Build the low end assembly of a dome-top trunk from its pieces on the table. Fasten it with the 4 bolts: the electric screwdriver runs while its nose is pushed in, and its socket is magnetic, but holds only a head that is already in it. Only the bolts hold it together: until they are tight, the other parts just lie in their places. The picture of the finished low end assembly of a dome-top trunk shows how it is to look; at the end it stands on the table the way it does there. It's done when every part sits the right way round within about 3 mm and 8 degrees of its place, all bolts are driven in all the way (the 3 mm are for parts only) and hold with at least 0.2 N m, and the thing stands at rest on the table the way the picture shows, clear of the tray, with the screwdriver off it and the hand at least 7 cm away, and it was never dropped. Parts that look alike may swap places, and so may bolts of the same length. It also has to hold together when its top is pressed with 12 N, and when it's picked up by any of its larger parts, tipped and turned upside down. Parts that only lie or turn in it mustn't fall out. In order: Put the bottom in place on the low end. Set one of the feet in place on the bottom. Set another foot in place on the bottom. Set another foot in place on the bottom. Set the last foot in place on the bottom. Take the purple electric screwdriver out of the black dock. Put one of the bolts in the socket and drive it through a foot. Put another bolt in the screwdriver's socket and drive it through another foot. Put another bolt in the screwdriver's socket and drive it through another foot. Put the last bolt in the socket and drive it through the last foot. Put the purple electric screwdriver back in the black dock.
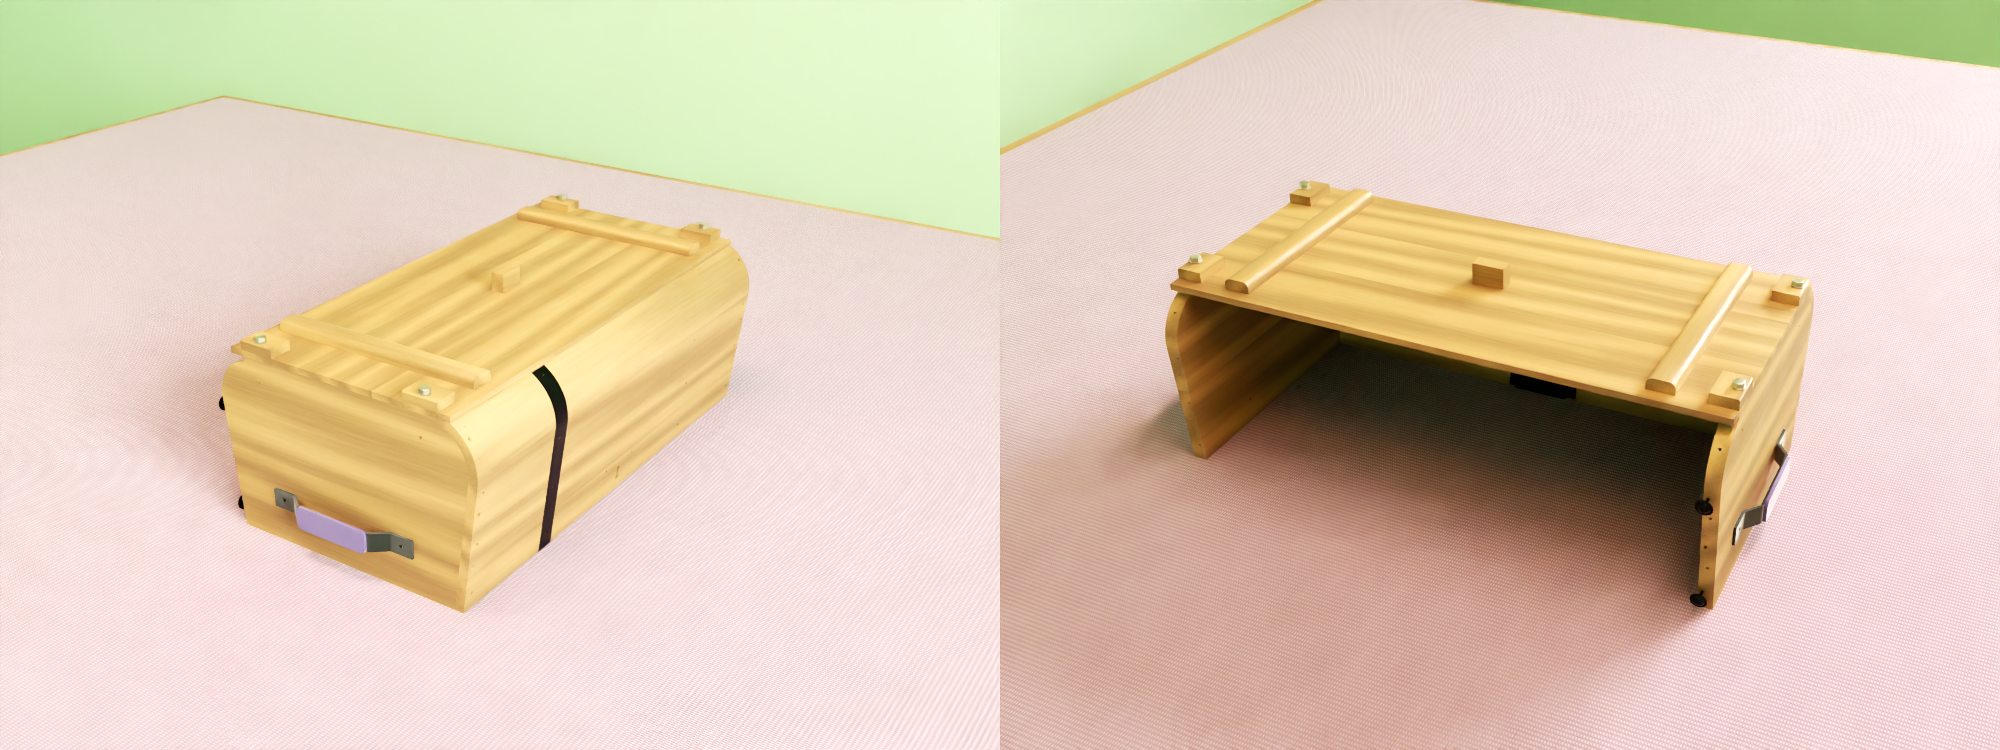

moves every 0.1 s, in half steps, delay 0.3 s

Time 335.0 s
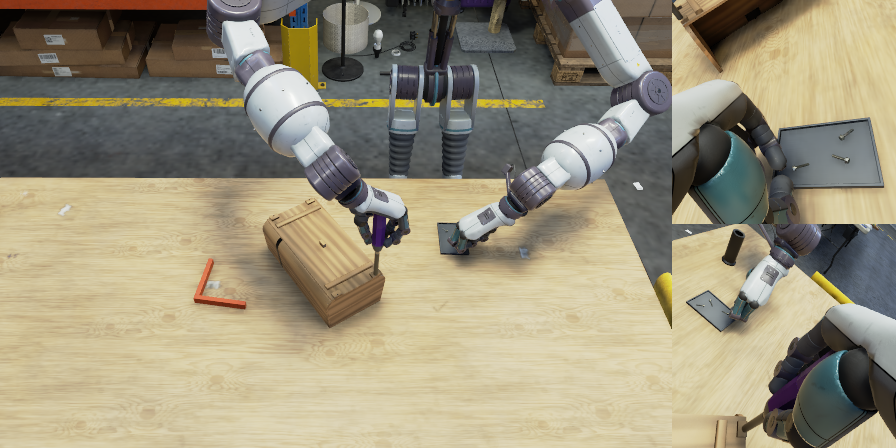C546 R529755481497600498598504517018t525538653i534575654m510577654e448666562 L594811525500599516593494537000t524457633i527427635m509446593e706738593

R500504500t501523493i498490497m500486494
Rt501521493i499491497m500487494
Rt500520494i498492498m500488495
Rt500518495i498493498m500489495
hold
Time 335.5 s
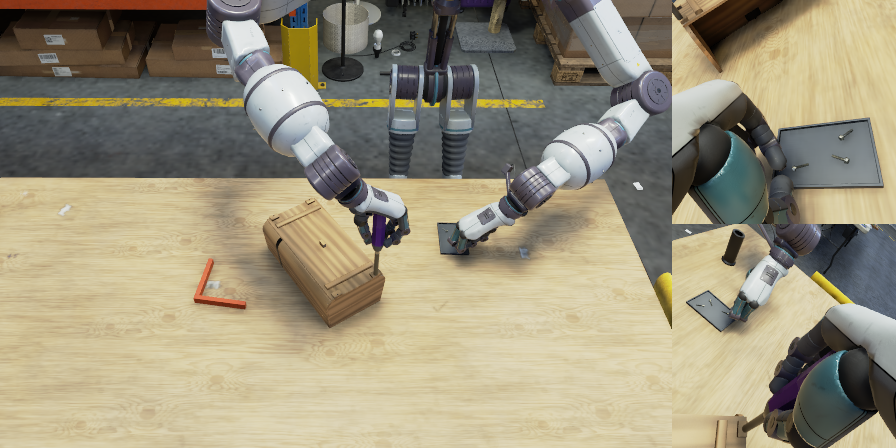C546 R529755481497600498599504517018t524538653i534576654m508577654e448666562 L594811525500599516593494537000t524457633i527427635m509446593e706738593

Rt500517495i499494498
Rm500490495
Rm500490496
Rt499516496
hold
